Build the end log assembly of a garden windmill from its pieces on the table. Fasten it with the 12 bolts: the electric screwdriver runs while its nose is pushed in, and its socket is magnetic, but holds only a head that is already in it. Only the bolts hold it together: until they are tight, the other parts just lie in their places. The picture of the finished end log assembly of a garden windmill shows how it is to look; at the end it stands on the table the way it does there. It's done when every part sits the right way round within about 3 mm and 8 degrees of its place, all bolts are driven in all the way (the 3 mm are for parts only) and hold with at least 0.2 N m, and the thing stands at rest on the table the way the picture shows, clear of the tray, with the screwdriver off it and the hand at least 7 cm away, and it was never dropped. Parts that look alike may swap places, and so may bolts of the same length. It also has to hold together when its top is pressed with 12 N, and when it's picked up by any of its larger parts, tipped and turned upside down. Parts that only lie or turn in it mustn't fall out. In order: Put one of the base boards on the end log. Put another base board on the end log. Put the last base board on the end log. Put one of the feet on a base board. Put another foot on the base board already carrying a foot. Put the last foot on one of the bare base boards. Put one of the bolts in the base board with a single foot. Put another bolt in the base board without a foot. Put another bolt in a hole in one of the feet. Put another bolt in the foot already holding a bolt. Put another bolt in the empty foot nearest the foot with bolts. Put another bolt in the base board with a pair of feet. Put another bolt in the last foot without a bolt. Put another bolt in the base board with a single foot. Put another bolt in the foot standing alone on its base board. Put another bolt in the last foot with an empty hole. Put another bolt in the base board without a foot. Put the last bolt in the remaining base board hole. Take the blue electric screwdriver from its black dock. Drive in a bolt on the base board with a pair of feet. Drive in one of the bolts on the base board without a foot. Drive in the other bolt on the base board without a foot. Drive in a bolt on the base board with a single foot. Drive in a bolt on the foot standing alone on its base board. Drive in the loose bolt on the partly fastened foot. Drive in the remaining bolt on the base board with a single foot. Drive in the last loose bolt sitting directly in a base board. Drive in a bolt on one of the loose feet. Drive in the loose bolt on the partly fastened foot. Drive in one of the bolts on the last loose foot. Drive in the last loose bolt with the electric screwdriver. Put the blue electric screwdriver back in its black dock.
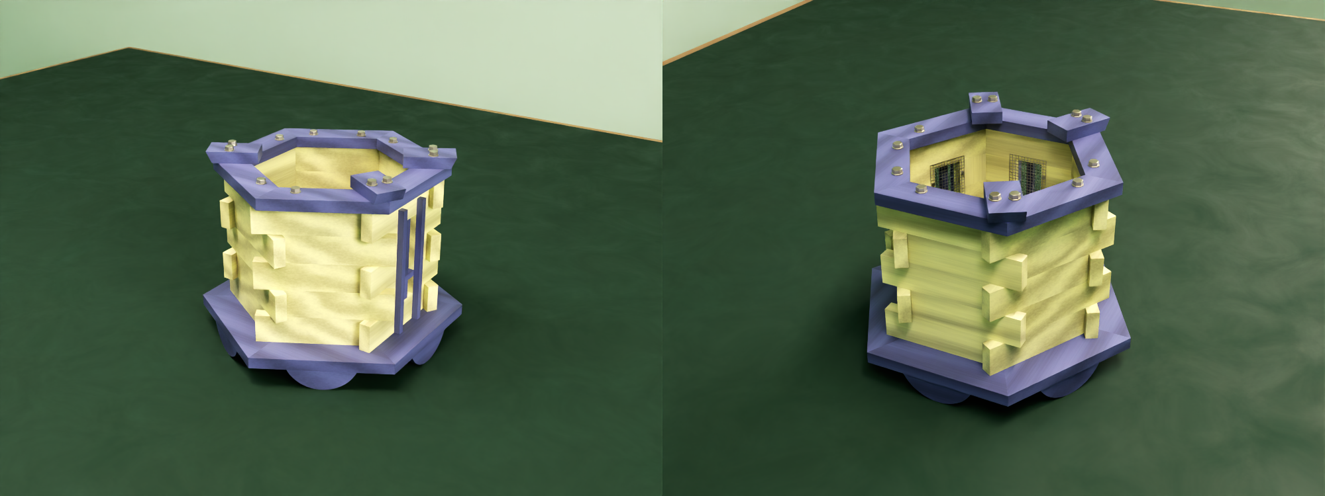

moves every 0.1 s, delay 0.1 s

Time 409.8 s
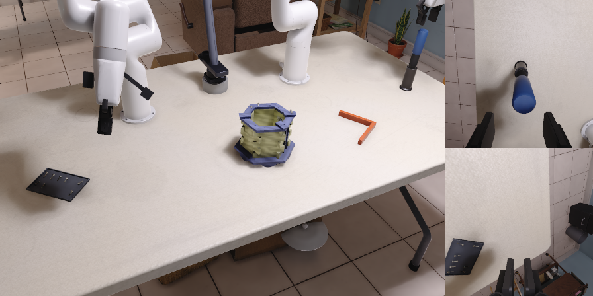C538 R426645446489589455523458412011e396570570 L681637606500600500414500449056e578565632

R457528507512480506500
R461532510511480505500
R461533511510480503500
R460535511510479502500e485506493
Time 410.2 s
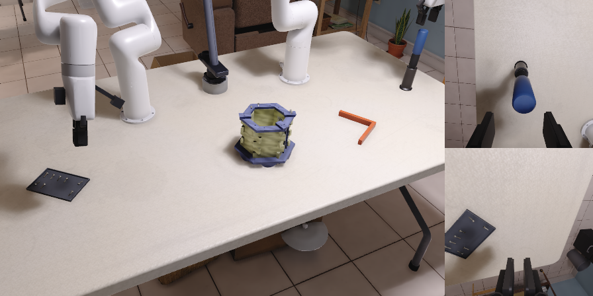C538 R409656448493594468550475417011e392572568 L681637606500600500414500449056e578565632

R458536511510479502500
R459535511510479502500
R461535512510479502500
R462534511510479501500e483508484
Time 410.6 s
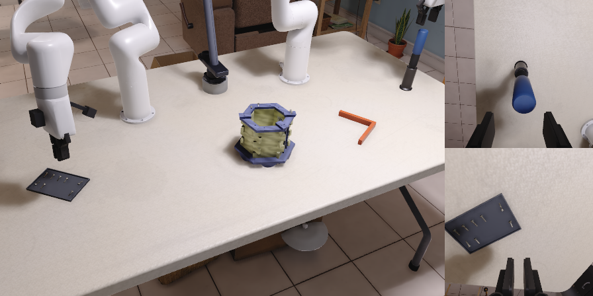C538 R392671453498598481573488433011e386574564 L681637606500600500414500449056e578565632

R462535512510479501500
R463533512510480501500
R467529511509482502500
R473522508506487502500
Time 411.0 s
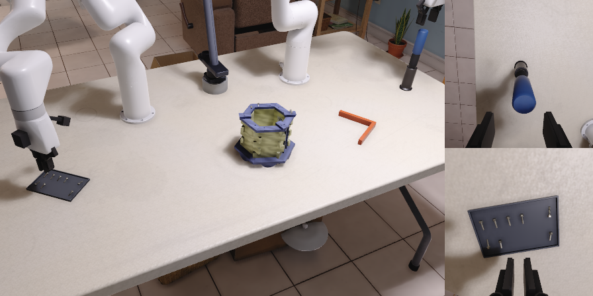C538 R376685458501600495590497457011e379578557 L681637606500600500414500449056e578565632

R483514505504491501500
R492506502
R498501500
hold
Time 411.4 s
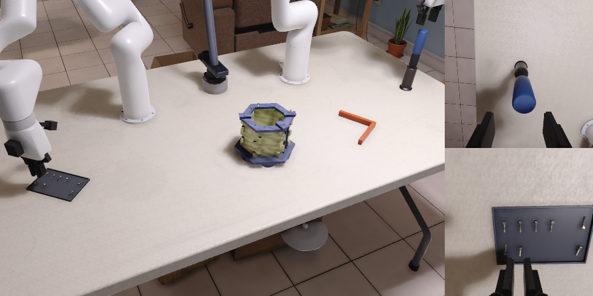C538 R370691459500600500594500467011e374581554 L681637606500600500414500449056e578565632

hold
R500500500
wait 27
R501503501
R502510504500502500500
R503517506501503500500
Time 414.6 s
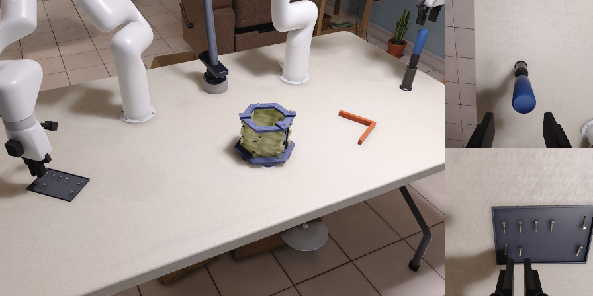C538 R370691460500600500594500467011e374581554 L681637606500600500414500449056e577565633

R502518507501503499500
R502514504500502500500
R501512504
R503509501
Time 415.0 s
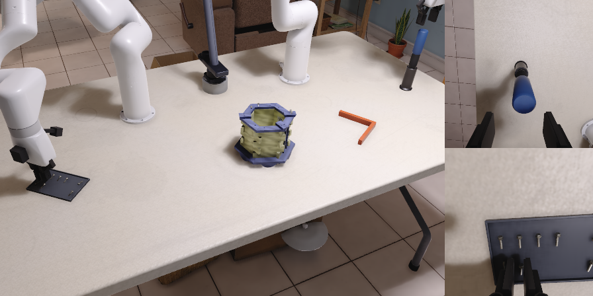C538 R371698462500600501593500463011e373582553 L681637606500600500414500449056e577565633

hold
hold
hold
hold
hold
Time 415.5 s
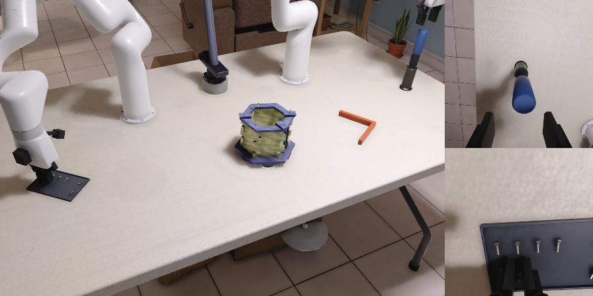C538 R372700462500600501593500463011e372583552 L681637606500600500414500449056e577565633

R500501500
R500502500
R500503500
R500503499
R500503499
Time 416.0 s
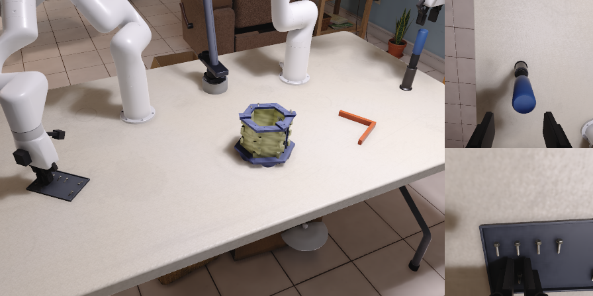C538 R372701462500600501593500463011e372583551 L681637606500600500414500449056e577565633

R500502500
R501502500
R501503500
R501503500
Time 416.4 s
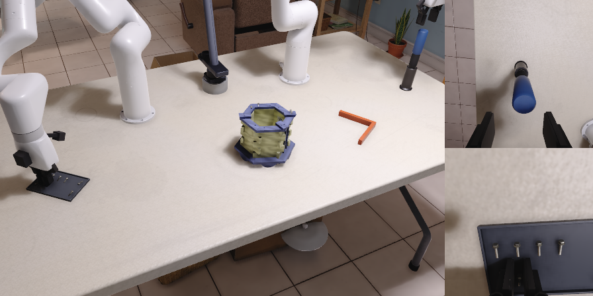C538 R372702462500600501593500463011e372584551 L681637606500600500414500449056e577565633

R500500500
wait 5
R500500500500500500495
R500500500500500500495
R500500501500500500495
R500500501500500500489
R500500500
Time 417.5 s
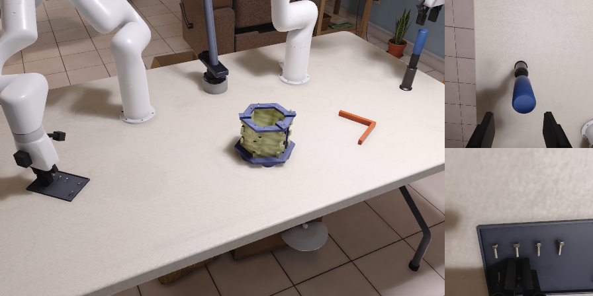C538 R372702462500600501593500463007e371584551 L681637606500600500414500449056e577565633

hold
hold
hold
hold
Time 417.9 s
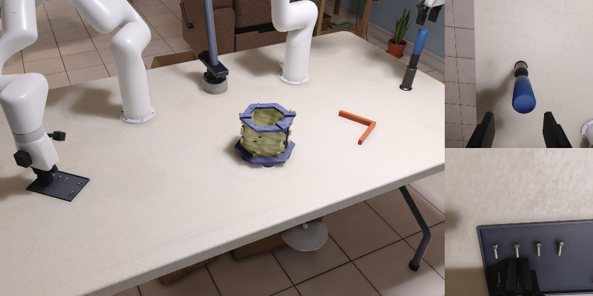C538 R372702462500600501593500463006e371584551 L681637606500600500414500449056e577565633

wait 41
R500493500
R501482500
R506471501500501499500
R515467503501503499500
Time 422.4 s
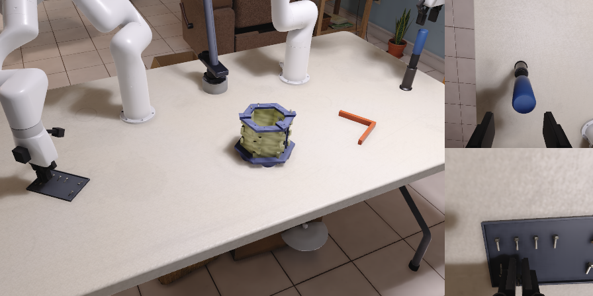C538 R372697462500600500593500463006e373582552 L681637606500600500414500449056e577565633

R524462503501505499500
R531459504501505498500
R533457506502506498500
R535456505502506498500
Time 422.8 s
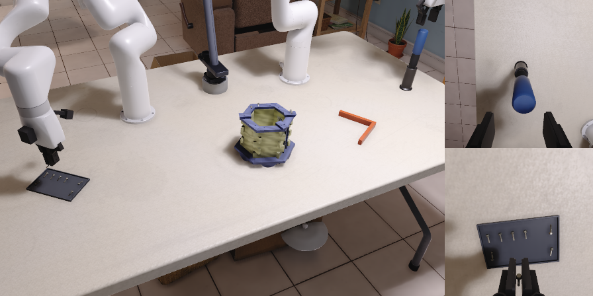C538 R382681464501600500590499457006e380577560 L681637606500600500414500449056e577565633

R536457504502506498500
R535456505502506497500
R535456506502506498500
R535455505502506498500
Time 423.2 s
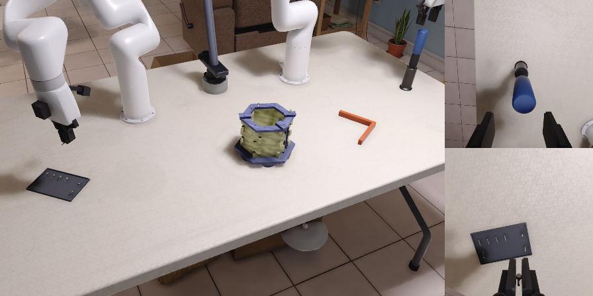C538 R396663466504600502586497449006e383576568 L681637606500600500414500449056e577565633

R537458505502506498500
R537462505502506498500
R543469505502506498500
R546476504501506498500
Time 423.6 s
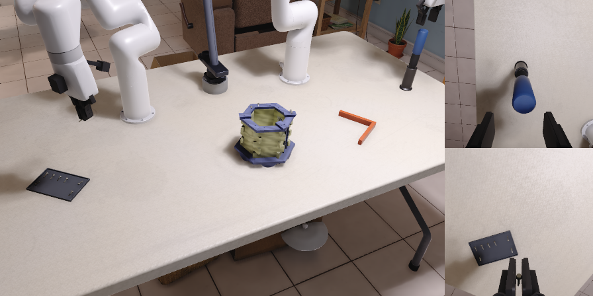C538 R412646468506600503581497442006e385576571 L681637606500600500414500449056e577565633

R549486505502506498500
R550492507502506498500
R552497509502505496500
R553499508503505495500e504496488
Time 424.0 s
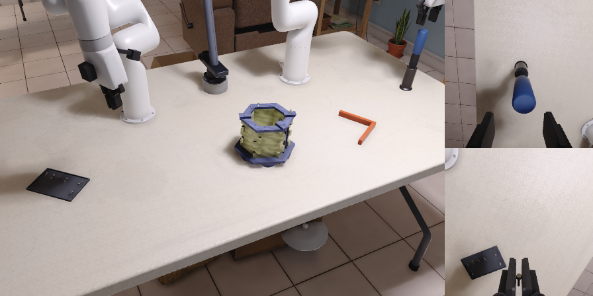C538 R432641471509600505576497435006e388574568 L681637606500600500414500449056e577565633

R554500508505506492500
R554500508507506489500
R551498507508506486500
R552498507509505484500
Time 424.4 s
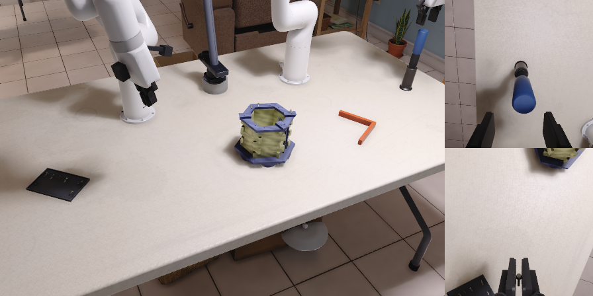C538 R454641474521597511570493429006e390572562 L681637606500600500414500449056e577565633

R551499507509505483500
R551500507510505482500
R552501508510505482500
R553502507510506482500
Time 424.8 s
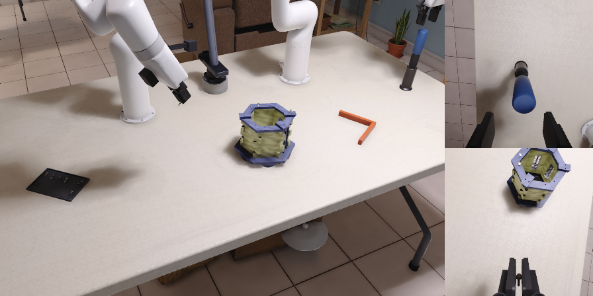C538 R476640478543587522563489423006e393570555 L681637606500600500414500449056e577565633

R551502507510506482500
R550503507510505482500
R550506508511505482500
R549509509511505483500e519497478
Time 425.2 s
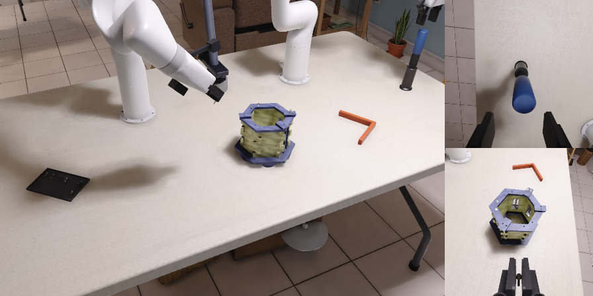C538 R497641481563571531555487417006e399568547 L681637606500600500414500449056e577565633

R548512509512504483500
R548516509513504483500
R544516507512504484500
R539511503509504486500e607503522
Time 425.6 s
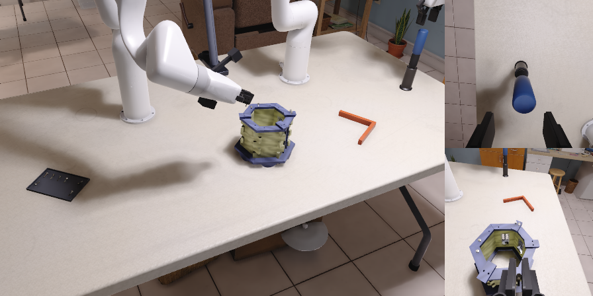C538 R517647486578548539548492413006e413566539 L681637606500600500414500449056e577565633

R539509501508503486500
R540513501509503485500
R540518502511503484500
R533519503509502487500
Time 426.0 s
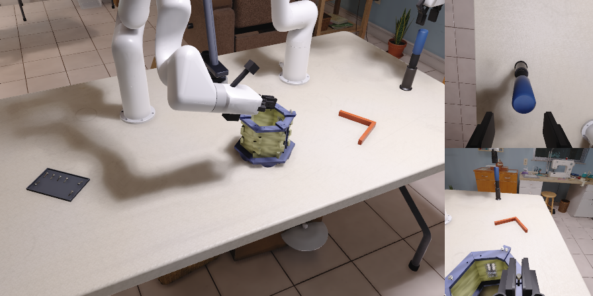C538 R534652487587528541544495410006e451570545 L681637606500600500414500449056e577565633

R519518499506503492500
R507517498e519514494
R502517500
R500511499
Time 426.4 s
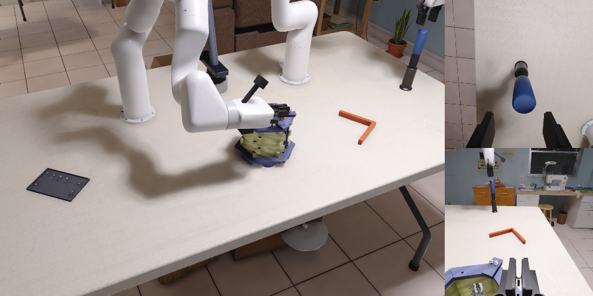C538 R542659488590517540541497409006e464578541 L681637606500600500414500449056e577565633

R499504498
hold
hold
R500500500
hold
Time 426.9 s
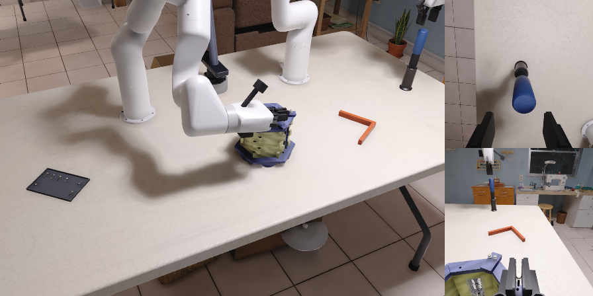C538 R542661488590517540541497409006e467580540 L681637606500600500414500449056e577565633

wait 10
R500500500500500499500
R500502500501499499500
R499504500501499498500
R499505500501499498500
R499505500
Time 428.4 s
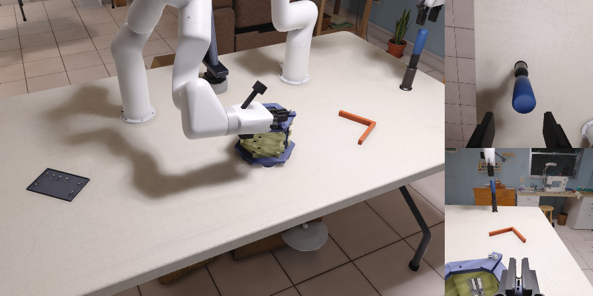C538 R541662488590514541542497409006e468581539 L681637606500600500414500449056e577565633

R500504501
R500502500
R500503499
R500503500
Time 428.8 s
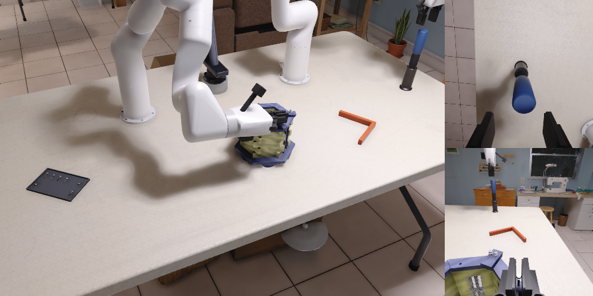C538 R541663488590514541542497409006e469582538 L681637606500600500414500449056e577565633

R501503500
R500504500
R500500500
hold
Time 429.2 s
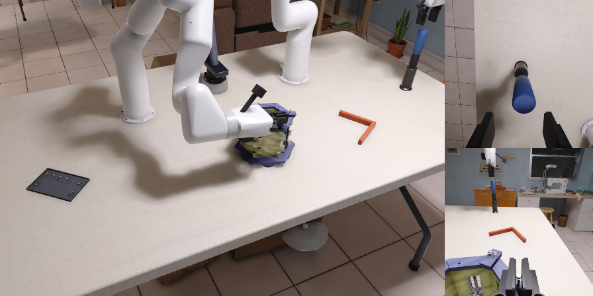C538 R542664488590513541542497409006e469583538 L681637606500600500414500449056e577565633

hold
hold
hold
hold
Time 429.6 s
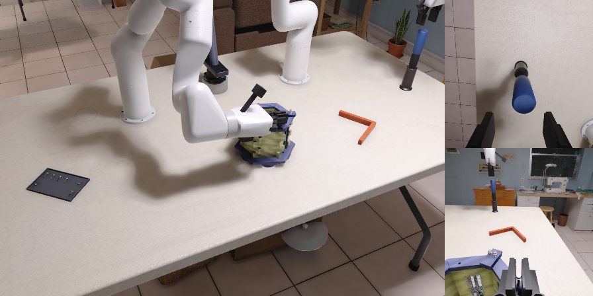C538 R541664488590514541542497409006e469582538 L681637606500600500414500449056e577565633

hold
hold
hold
hold
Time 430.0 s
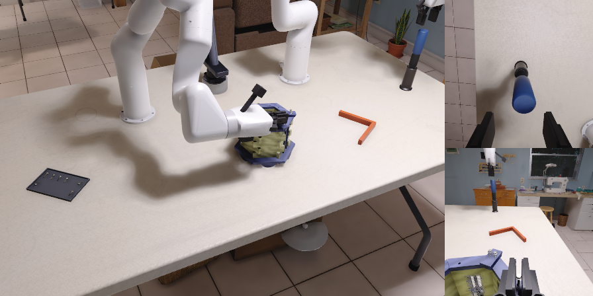C538 R541664488590514541542497409006e469582538 L681637606500600500414500449056e577565633

hold
hold
hold
hold
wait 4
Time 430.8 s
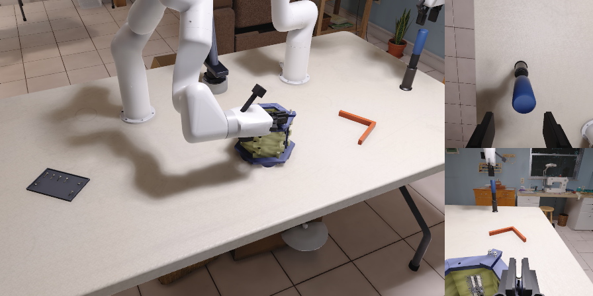C538 R541664488590514541542497409006e469582538 L681637606500600500414500449056e577565633

R500501501
hold
hold
R500502501
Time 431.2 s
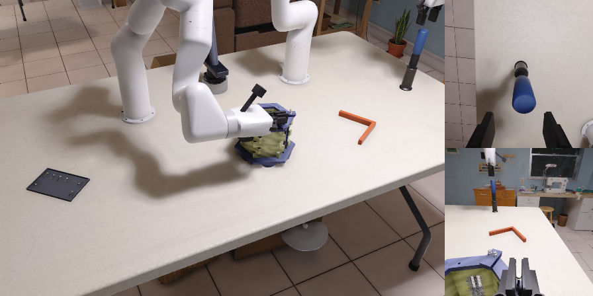C538 R541664488590514541542497409006e469582538 L681637606500600500414500449056e577565633

hold
R500501501
hold
hold
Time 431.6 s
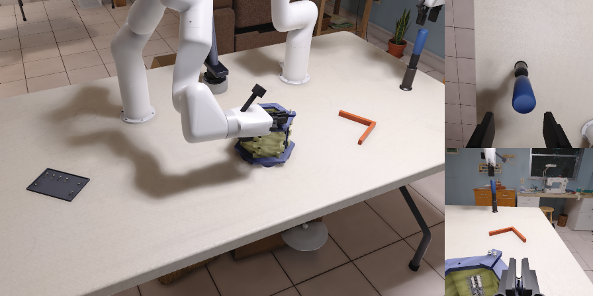C538 R541664488590514541542497409006e469582538 L681637606500600500414500449056e577565633

R500501500
hold
R500501500
R500501500
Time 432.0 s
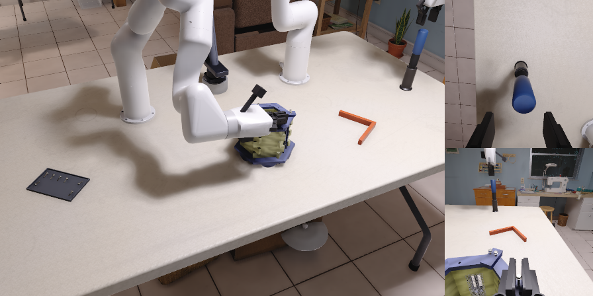C538 R541664488590514541542497409006e469582538 L681637606500600500414500449056e577565633

hold
hold
hold
hold
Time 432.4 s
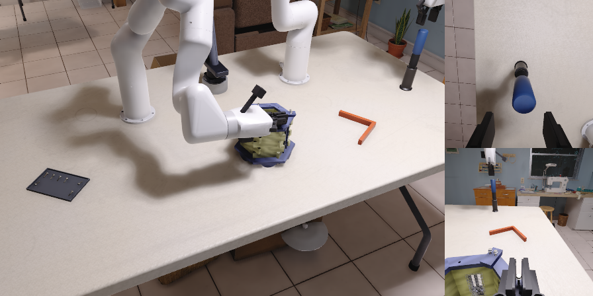C538 R541665488590514541542497409006e469583538 L681637606500600500414500449056e577565633

Re469484476
hold
hold
R502499503500499501500
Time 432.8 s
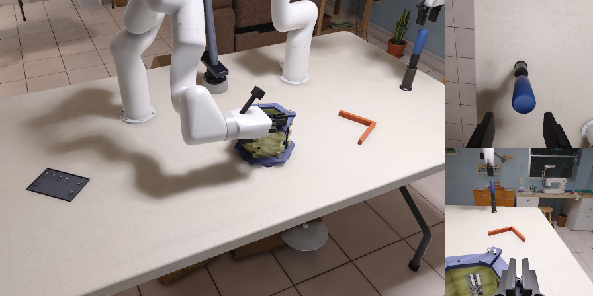C538 R541665488590513541542497409006e462579532 L681637606500600500414500449056e578565632

hold
R500500500
hold
hold
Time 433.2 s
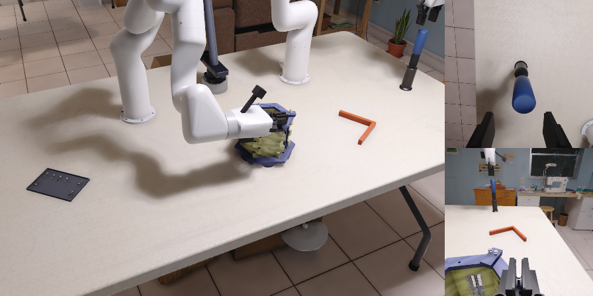C538 R542665488590514541542498409006e461579532 L681637606500600500414500449056e577565633

hold
hold
R500500500500500500514
R500500500500500500506
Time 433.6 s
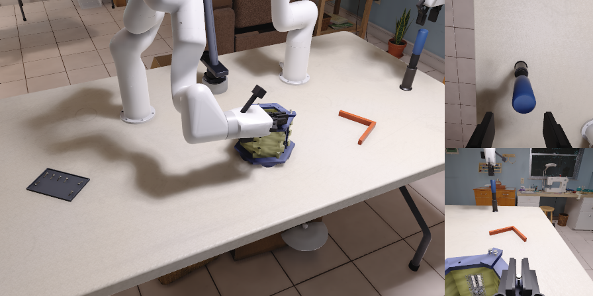C538 R542665488590514541542498409006e461579532 L681637606500600500414500449056e577565633

hold
hold
hold
hold
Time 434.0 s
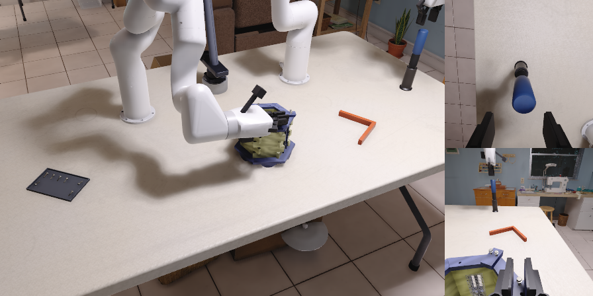C538 R542665488590514541542498409012e461579532 L681637606500600500414500449056e577565633

hold
hold
hold
hold
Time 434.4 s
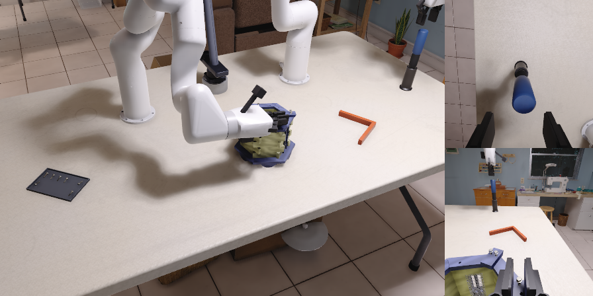C538 R542665488590514541542498409012e461579532 L681637606500600500414500449056e577565633

hold
hold
hold
hold
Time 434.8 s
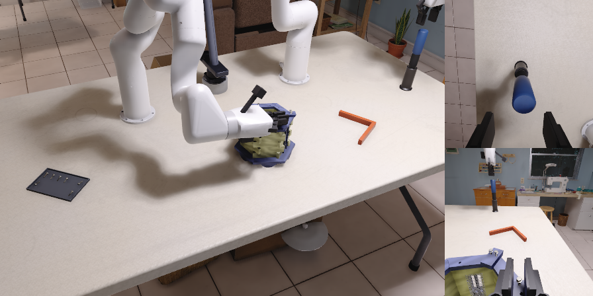C538 R542665488590514541542498409012e461579532 L681637606500600500414500449056e577565633

hold
hold
hold
hold
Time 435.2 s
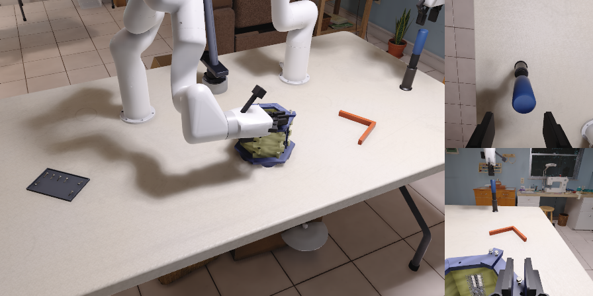C538 R542665488590514541542498409012e461579532 L681637606500600500414500449056e577565633

hold
hold
hold
hold
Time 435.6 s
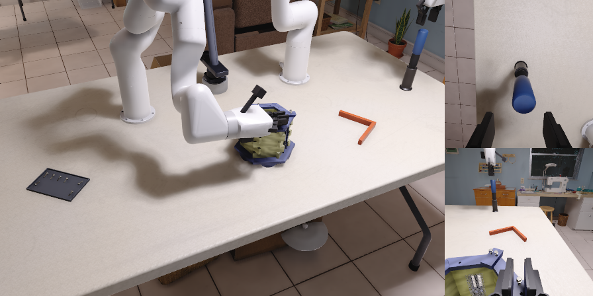C538 R542665488590514541542498409012e461579532 L681637606500600500414500449056e577565633

hold
hold
hold
hold
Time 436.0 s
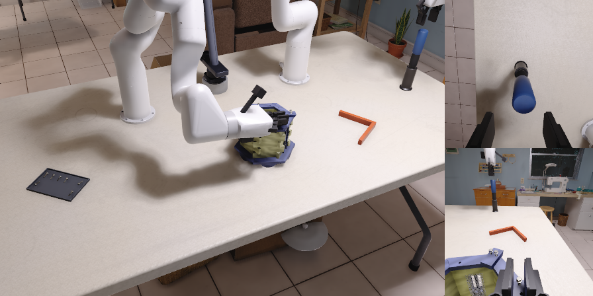C538 R542665488590514541542498409012e461579532 L681637606500600500414500449056e577565633

hold
hold
hold
hold
